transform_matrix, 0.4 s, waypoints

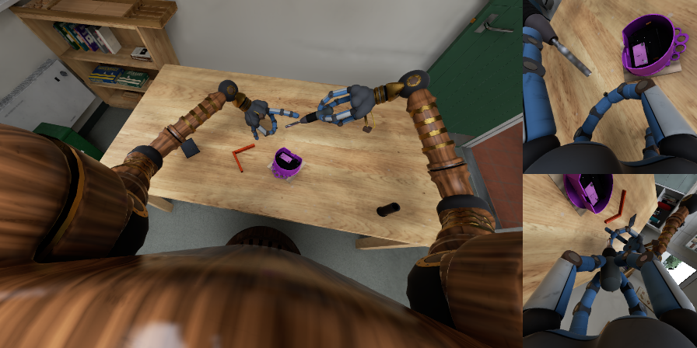R 676 -146 279, -1 81 -59, 29 56 77, 30, tips 0 -24 178, 24 0 178, 0 26 178, -26 0 178. L 673 48 140, -1 -74 -67, -100 0 1, 0, tips 0 8 162, 136 0 166, 0 -8 162, -135 0 166. Base. Camera 98 10 829, 42 8 -90, 18 -98 0
right matrix: -0.957 0.289 -0.011 0.676 0.161 0.565 0.809 -0.146 0.240 0.773 -0.587 0.279; gripper: 0.030; thumb: 0.000 -0.024 0.178; index: 0.024 0.000 0.178; middle: 0.000 0.026 0.178; ring: -0.026 0.000 0.178
left matrix: 0.007 -1.000 -0.007 0.673 -0.670 0.001 -0.743 0.048 0.743 0.010 -0.670 0.140; gripper: 0.000; thumb: 0.000 0.008 0.162; index: 0.136 0.000 0.166; middle: 0.000 -0.008 0.162; ring: -0.135 0.000 0.166
base: 0.000 0.000 0.000

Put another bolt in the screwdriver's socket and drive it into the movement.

right matrix: -0.957 0.289 -0.007 0.675 0.165 0.564 0.809 -0.128 0.238 0.774 -0.587 0.267; gripper: 0.015; thumb: 0.001 -0.005 0.167; index: -0.008 -0.005 0.157; middle: -0.004 -0.004 0.159; ring: 0.003 0.009 0.162
left matrix: 0.010 -1.000 -0.004 0.673 -0.670 -0.003 -0.742 0.048 0.742 0.010 -0.670 0.139; thumb: 0.000 0.007 0.162; middle: 0.001 -0.007 0.162
base: 0.000 0.000 -0.001
